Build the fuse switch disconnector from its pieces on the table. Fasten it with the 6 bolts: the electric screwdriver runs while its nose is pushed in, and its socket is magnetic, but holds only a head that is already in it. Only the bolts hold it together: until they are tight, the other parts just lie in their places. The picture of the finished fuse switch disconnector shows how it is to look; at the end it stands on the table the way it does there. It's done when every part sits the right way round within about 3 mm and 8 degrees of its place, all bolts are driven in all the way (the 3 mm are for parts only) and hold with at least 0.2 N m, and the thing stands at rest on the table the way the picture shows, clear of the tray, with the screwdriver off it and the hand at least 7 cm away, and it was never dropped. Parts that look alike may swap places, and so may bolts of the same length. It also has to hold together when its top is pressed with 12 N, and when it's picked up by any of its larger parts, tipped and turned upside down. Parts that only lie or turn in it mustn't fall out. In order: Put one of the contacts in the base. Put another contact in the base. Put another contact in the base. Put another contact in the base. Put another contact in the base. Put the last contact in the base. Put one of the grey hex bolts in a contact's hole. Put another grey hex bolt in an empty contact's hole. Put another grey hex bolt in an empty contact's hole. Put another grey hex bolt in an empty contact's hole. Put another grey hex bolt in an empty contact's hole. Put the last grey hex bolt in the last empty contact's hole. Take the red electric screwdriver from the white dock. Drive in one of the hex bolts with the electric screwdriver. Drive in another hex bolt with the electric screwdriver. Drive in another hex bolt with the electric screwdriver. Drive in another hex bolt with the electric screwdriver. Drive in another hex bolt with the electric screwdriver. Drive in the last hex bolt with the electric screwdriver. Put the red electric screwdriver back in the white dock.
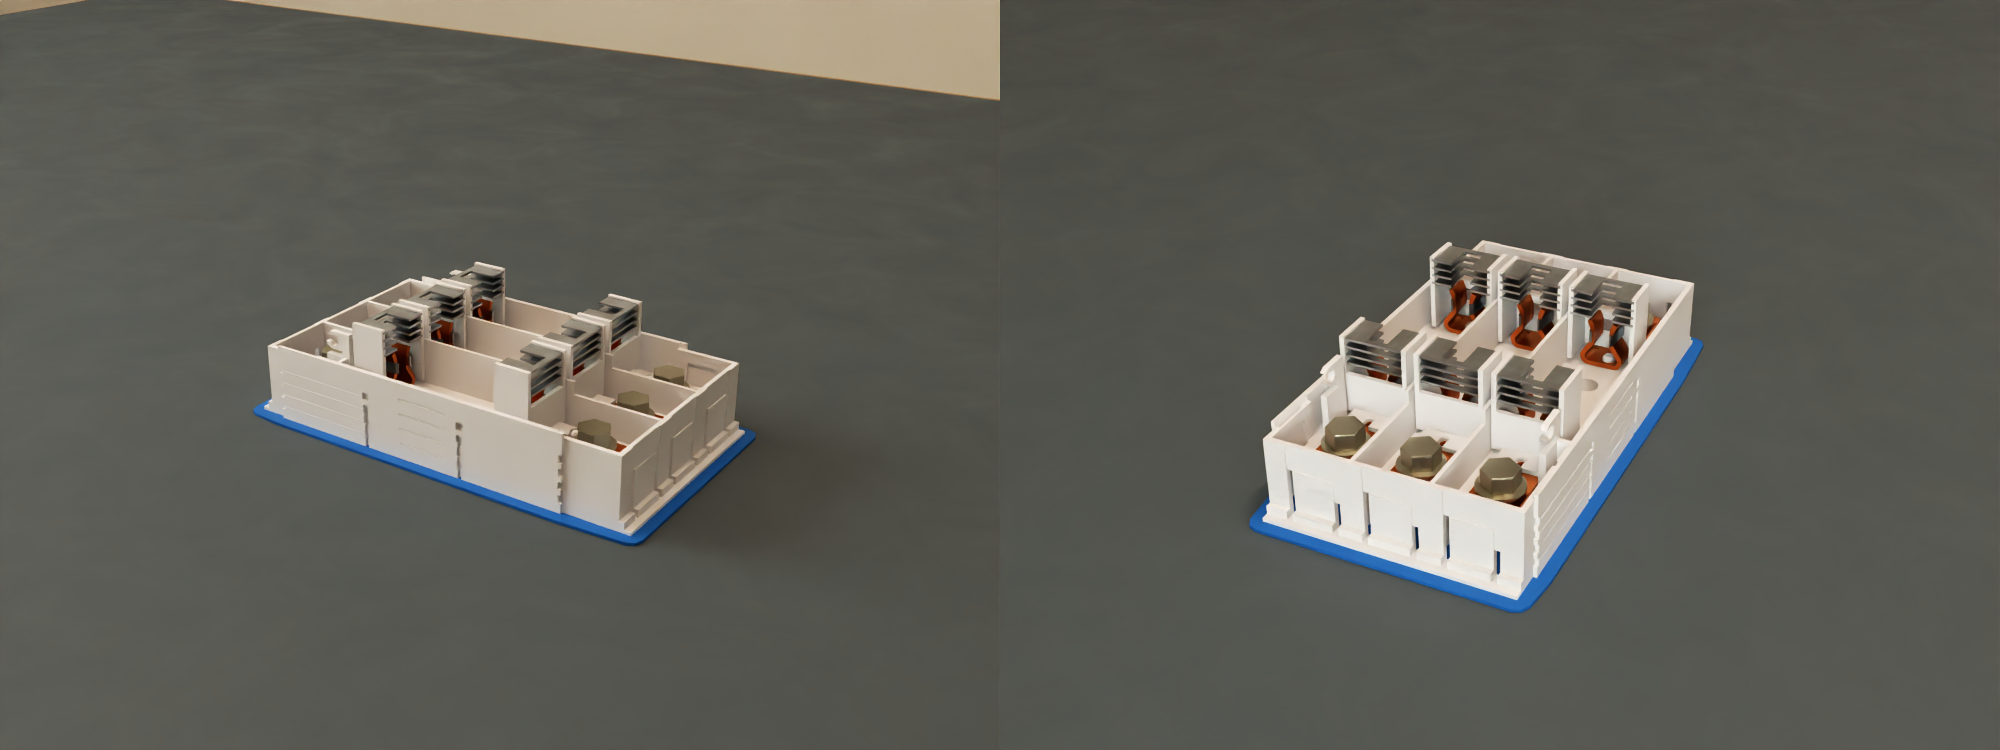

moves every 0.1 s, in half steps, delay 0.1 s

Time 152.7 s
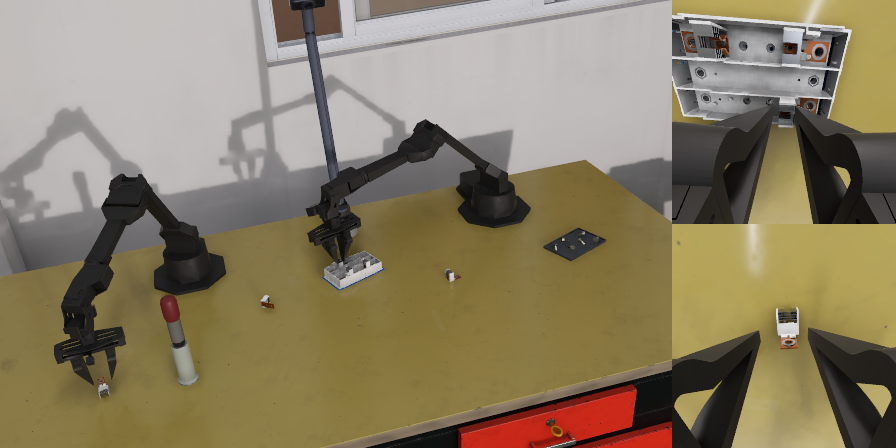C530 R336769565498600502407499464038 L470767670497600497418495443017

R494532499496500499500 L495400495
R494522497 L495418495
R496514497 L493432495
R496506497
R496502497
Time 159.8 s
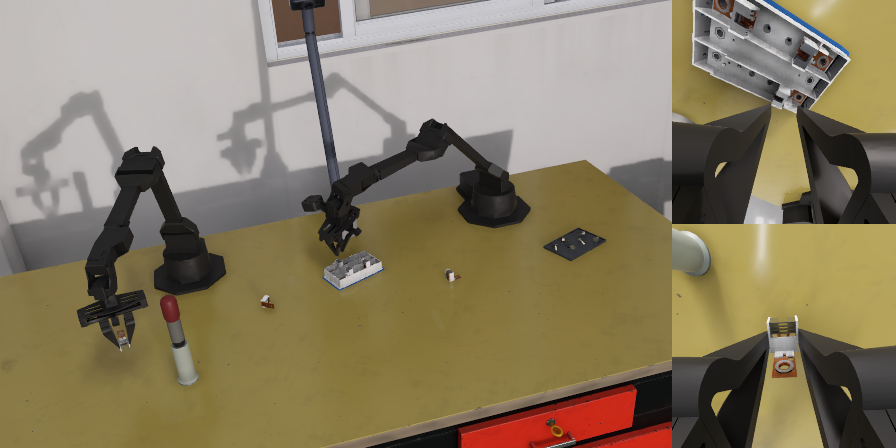C530 R351753579500600497411499455021 L471759666479596516452504412021

R570450612488482496500 L494440467539432527500
R567460618488482496500 L495436463541432528503
R563470619488482496500 L497432459541432528500
R561480617488482496500 L500430456543432528497
R571484604489476494500 L503426450543434526500
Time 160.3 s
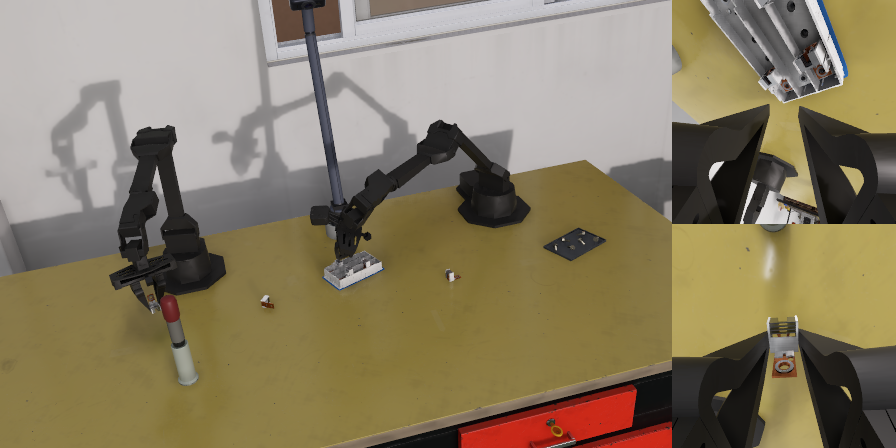C530 R365746602502600493417498445021 L471757660455585528497529404024

R583484588487472492500 L503424446543434526500
R602480570485464490500 L506422442545434526500
R613474559483458488500 L510422439545434526500
R621470558484454486500 L515420435545436526500
R621468562484452484500 L519418432545438526504
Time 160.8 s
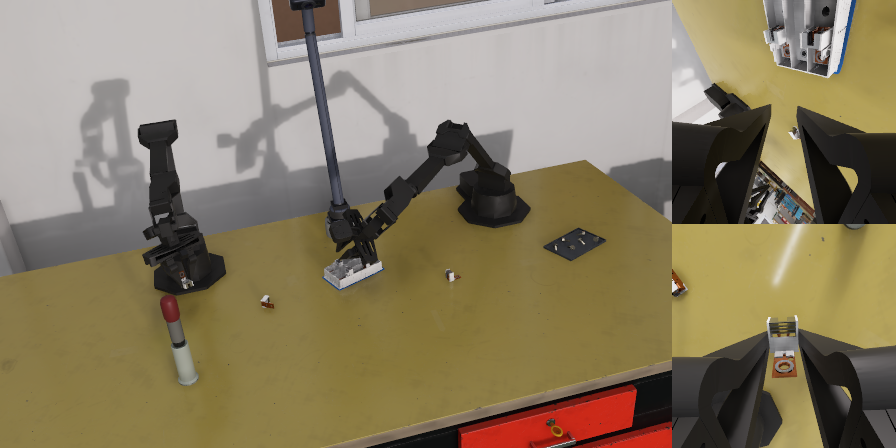C530 R382743620509599487430497429021 L472751650432568528533562428021

R618468568486452482500 L524416428547438526500
R614470569488452482500 L528416427547440526500
R614474553490456483500 L531418429545444526500
R619478530494462485500 L531422433539450525500
R627482501494470487500 L525428449527462522500
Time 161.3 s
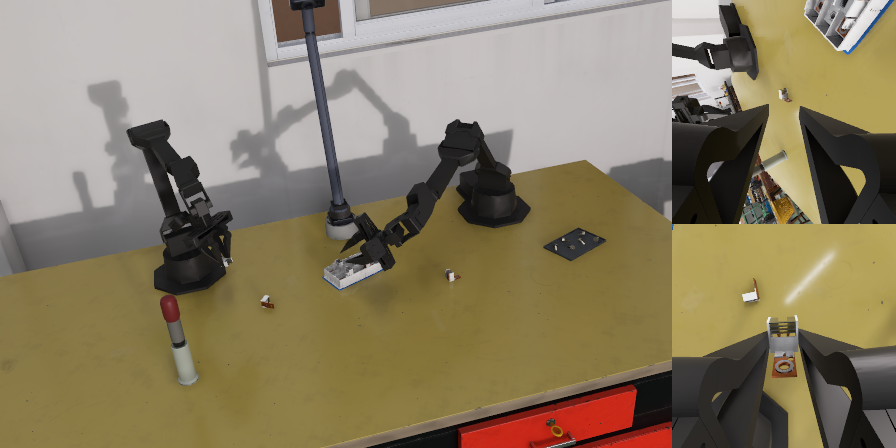C530 R406739633524596486457497410021 L477745636415550517545585474025

R636484476496476487500 L516436468514476516500
R643492468496480487500 L508444485505488511503
R646498467496482487500
R647506475495482489500 L500450498495498507495
R648512481495482489500 L500450498493498507500
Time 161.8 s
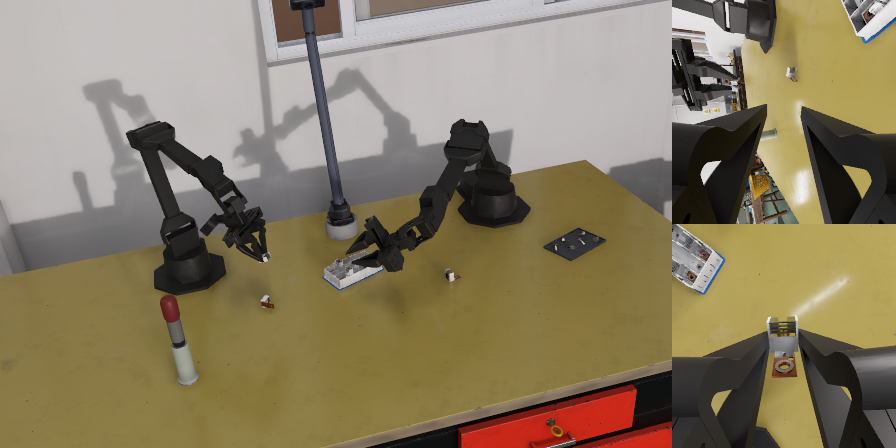C530 R431739631532594490473498404021 L481742629410542509542591496028

R646518491495482489500
R644524497496484487500
R635524504497486490500
R622524510497488490500
R593516510497490492500
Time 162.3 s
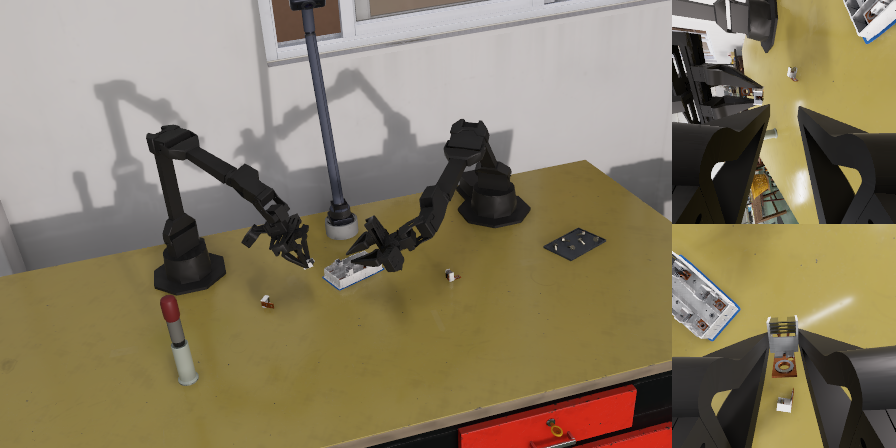C530 R458745629537593493485498401021 L481742629410542509542591497023

R564506506
R538494501
hold
hold
hold
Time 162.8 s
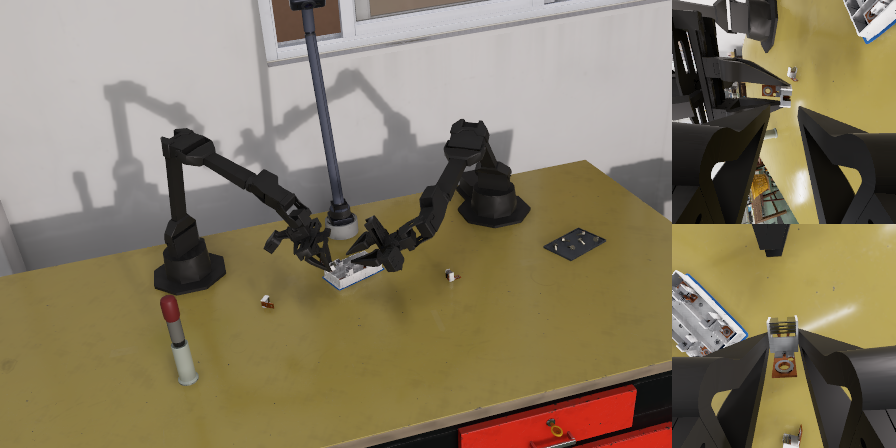C530 R469750631539592494490498401021 L481742629410542509542591497023

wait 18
L498458498
L494472499496500503500
L486484500
L473492503
L461498503
L453500504496502501500
L451498502
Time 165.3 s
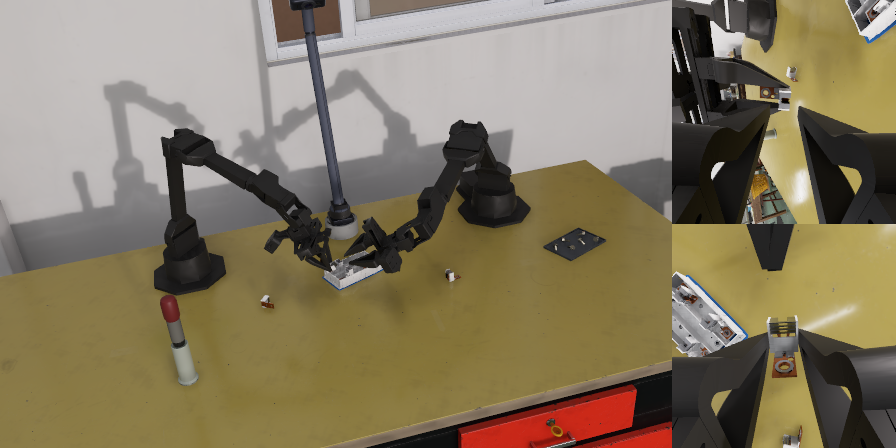C530 R470750631539592494490498401021 L479743630410542509542591497023

L456496500
L464492497
L474488497
L482484496
L488482496
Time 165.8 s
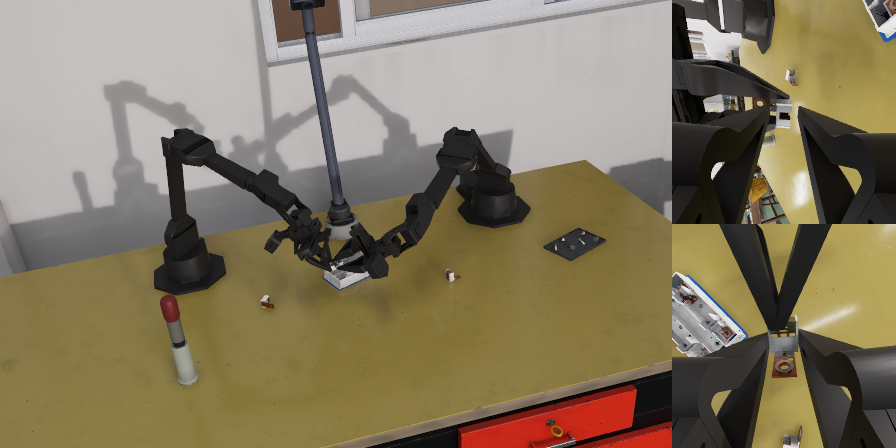C530 R470750631539592494490498401021 L471747631410543510543590497023

hold
L493478495
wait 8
L494478497496500503477
hold
hold
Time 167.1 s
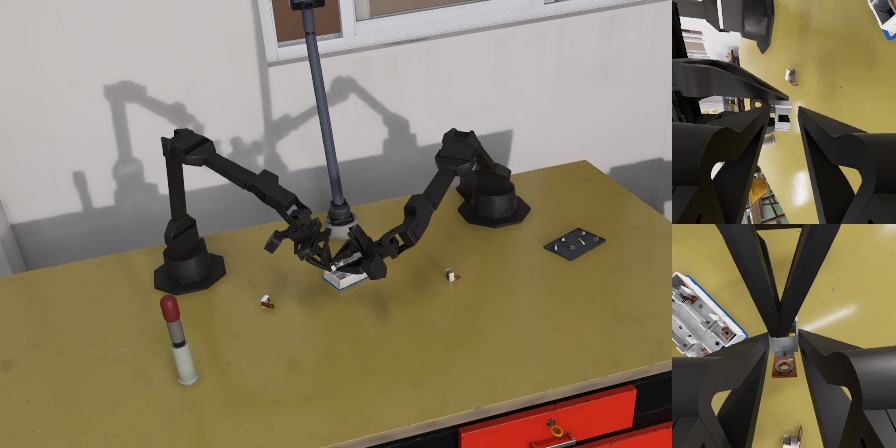C530 R470750631539592494490498401021 L470747631410543509543590497022

hold
hold
hold
L494478497
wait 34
R510484499499500494514
R510484499499500494507
